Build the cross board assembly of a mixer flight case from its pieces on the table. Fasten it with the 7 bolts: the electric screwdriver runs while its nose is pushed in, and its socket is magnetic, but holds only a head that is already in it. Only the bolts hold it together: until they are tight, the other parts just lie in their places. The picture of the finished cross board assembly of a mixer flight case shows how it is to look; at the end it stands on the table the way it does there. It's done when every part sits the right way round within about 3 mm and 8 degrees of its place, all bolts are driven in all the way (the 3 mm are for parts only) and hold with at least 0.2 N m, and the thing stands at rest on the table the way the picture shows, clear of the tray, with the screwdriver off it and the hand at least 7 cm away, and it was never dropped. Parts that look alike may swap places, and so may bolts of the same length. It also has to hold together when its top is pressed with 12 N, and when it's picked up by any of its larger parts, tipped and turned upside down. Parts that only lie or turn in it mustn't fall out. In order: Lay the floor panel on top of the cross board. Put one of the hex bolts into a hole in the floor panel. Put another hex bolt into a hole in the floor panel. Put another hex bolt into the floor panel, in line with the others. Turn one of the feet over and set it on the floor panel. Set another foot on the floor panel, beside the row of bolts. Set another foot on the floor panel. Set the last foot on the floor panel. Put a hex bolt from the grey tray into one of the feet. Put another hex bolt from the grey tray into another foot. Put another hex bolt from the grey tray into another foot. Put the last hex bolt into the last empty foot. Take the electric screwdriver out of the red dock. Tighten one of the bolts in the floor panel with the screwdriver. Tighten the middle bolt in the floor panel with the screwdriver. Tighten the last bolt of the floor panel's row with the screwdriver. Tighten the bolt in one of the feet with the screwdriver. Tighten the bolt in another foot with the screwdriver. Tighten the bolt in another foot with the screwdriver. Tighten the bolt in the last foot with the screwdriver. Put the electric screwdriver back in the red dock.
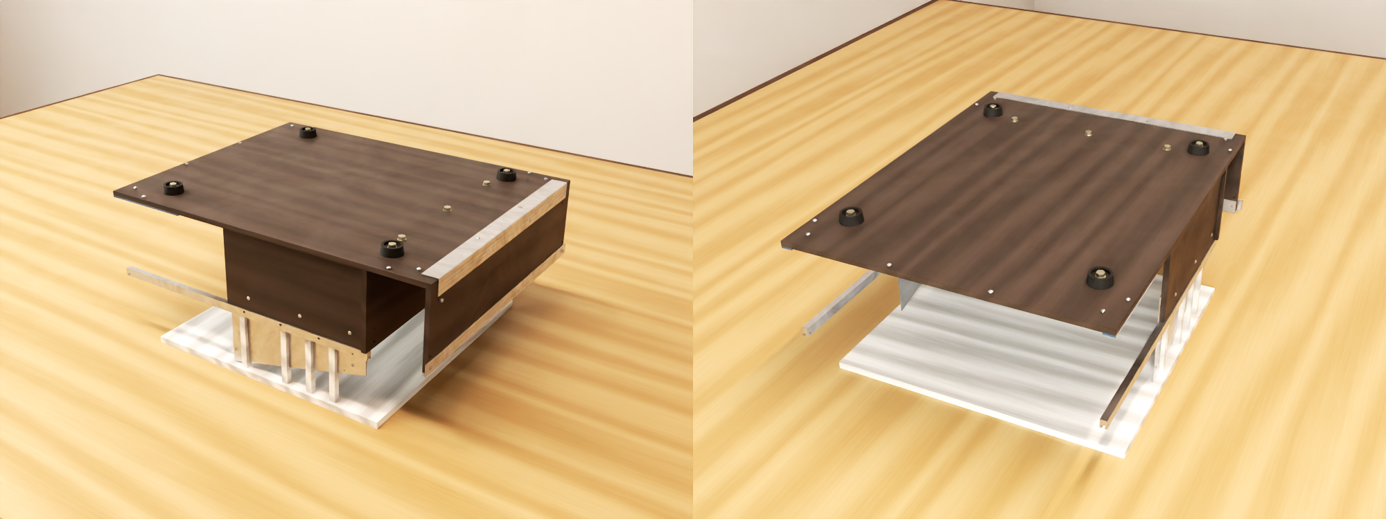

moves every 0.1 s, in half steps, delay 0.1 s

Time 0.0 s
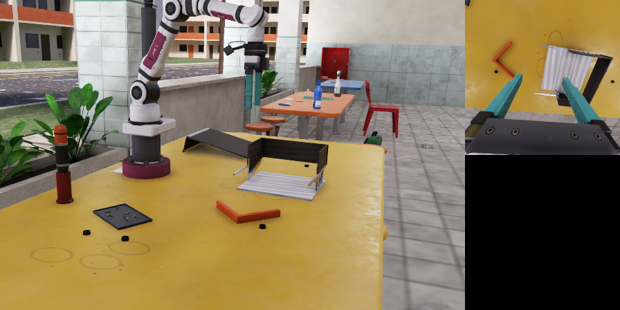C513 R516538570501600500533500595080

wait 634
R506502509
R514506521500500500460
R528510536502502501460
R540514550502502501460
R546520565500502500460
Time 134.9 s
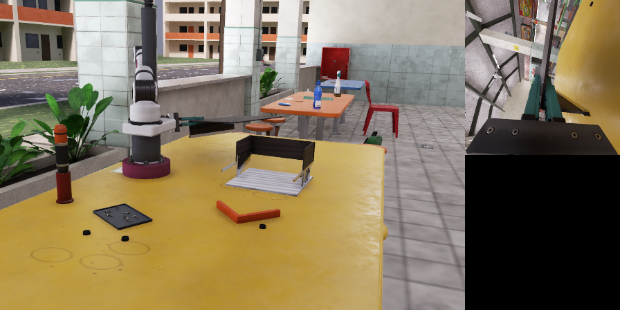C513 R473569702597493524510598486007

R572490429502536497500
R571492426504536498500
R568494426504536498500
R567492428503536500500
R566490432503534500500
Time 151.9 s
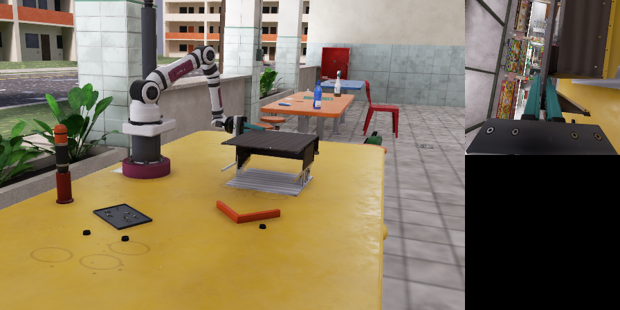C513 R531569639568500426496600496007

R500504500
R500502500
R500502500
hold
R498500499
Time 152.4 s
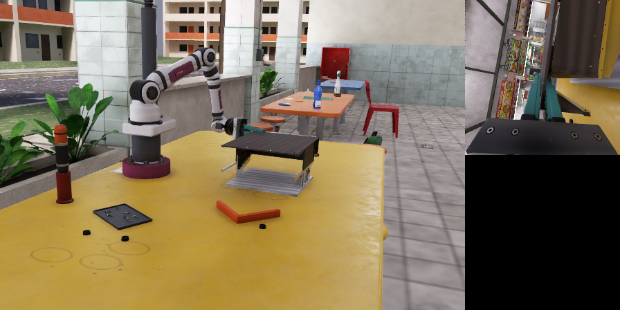C513 R531571639568500426496600496007

hold
R498500499497500498500
R499498502
hold
R500498500
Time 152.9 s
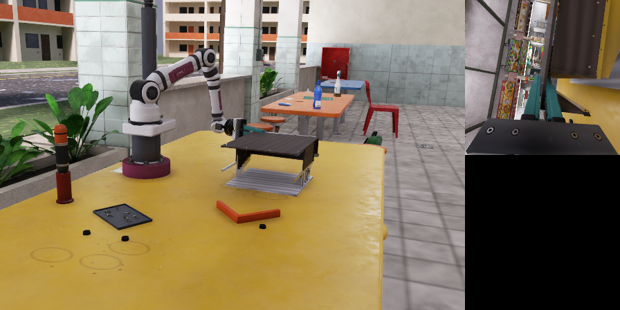C513 R530571640568499426496600495007

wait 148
R501498498
R501500496500500500500
hold
hold
R500502500
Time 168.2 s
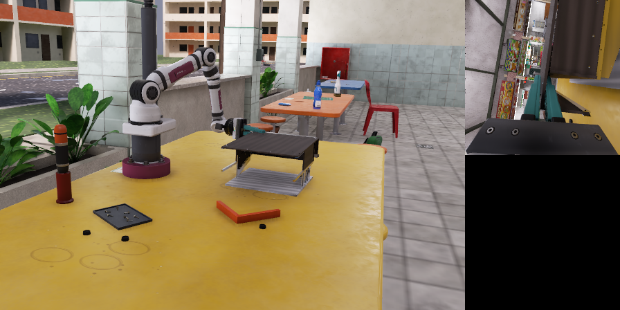C513 R530571639568500427496600497007

hold
R500502500
hold
hold
hold
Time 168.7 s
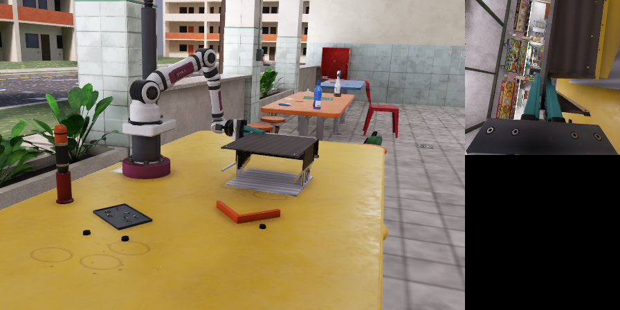C513 R530572639568500426496600496007

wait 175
R500500500500500500515
hold
hold
hold
hold
R492498507
R484498518
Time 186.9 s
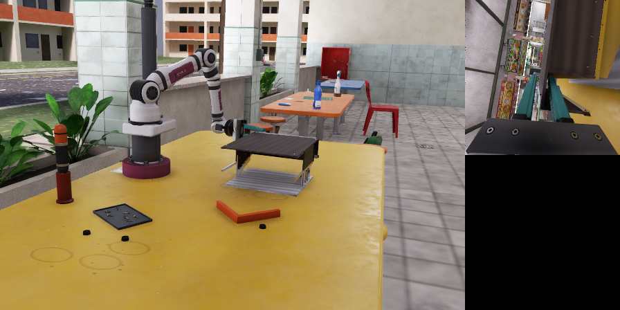C513 R530572639568500426496600496022

R469498534
R453498552
R440498560502502501500
R431496558505504504500
R433496529510508510500
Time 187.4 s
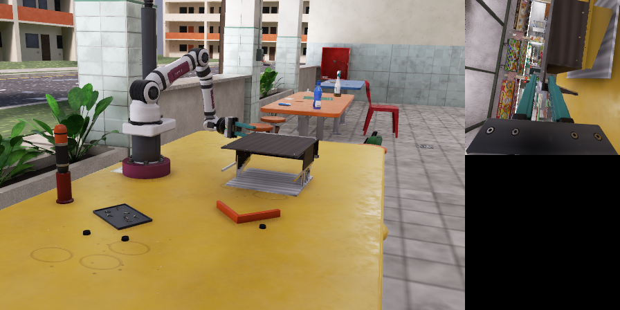C513 R518571651568501426495600497022

R440498490517516518490
R451498458523520523500
R460496440525520524500
R466496429525522524500
R468496423525522524500
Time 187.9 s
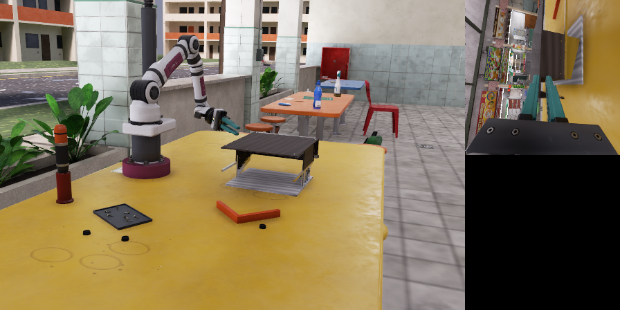C513 R506571646557522421481597514012

R472496421525520524500
R473498419525520524500
R472498418524520521500
R467496417524520521500
R465498418526520522500
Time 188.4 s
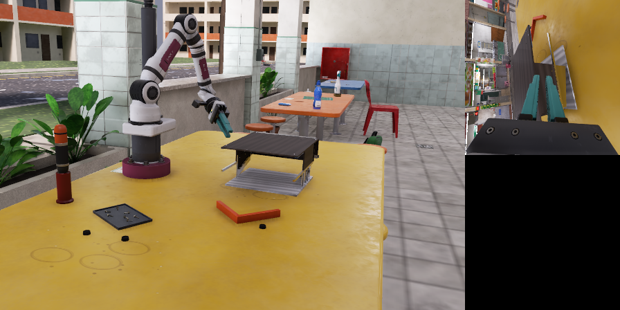C513 R498570625536550421466585539012

R464500422526520522500
R461500420527520521500
R458500413528518519500
R456500409527518518500
R452502411525518517500
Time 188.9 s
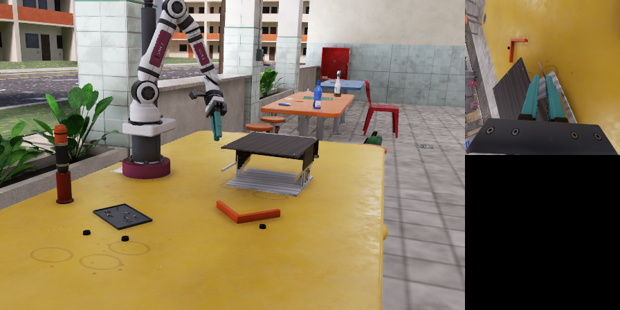C513 R487570601509576436460562568012

R448506413525516514500
R445508413523516513500
R443508414523514510500
R441508412521512509500
R439508416518510506500
